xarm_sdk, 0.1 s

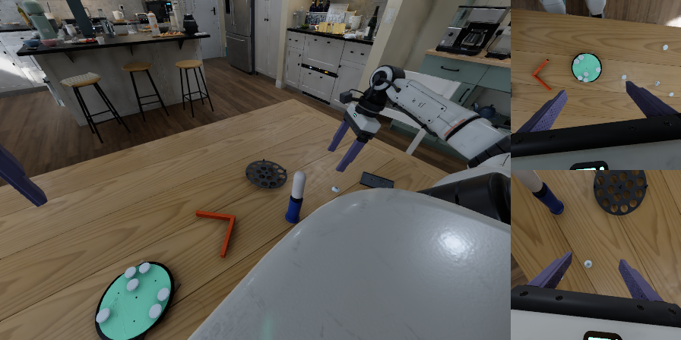R 270 -635 139, 17 17 -97, 63 -77 -3, 102. L 435 72 370, 0 0 -100, 0 100 0, 128. Base. Head -48 42. Camera 126 -62 552, 50 -55 -67, -74 -67 0
right.set_servo_cartesian([269.9, -635.4, 139.2, -178.3, -13.8, 38.9])
right.set_gripper_position(678)
left.set_servo_cartesian([434.6, 71.6, 369.9, 179.8, 0.2, -180.0])
left.set_gripper_position(850)
base.move(0.0, 0.0, 0.0)
head.move(-48.1, 42.0)

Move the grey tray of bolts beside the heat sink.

right.set_servo_cartesian([241.2, -673.9, 127.1, -179.2, -14.4, 31.6])
right.set_gripper_position(711)
left.set_servo_cartesian([434.7, 71.8, 369.4, 179.8, 0.2, -180.0])
base.move(0.1, 0.0, 0.0)
head.move(-48.0, 42.1)
